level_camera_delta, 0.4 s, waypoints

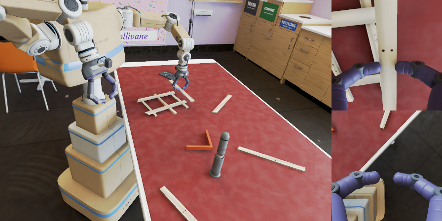R -173 410 651, 37 91 -21, -54 2 -84, 18, tips 0 -18 130, 0 17 131. L 138 692 1287, 0 100 0, 90 0 44, 18, tips 0 19 131, 0 -15 131. Base. Camera 758, 3 56 83, 100 -6 0

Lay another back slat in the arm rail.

R500499500500500500499t500500500i500501500 L457502480501553500485t500491496i500514493
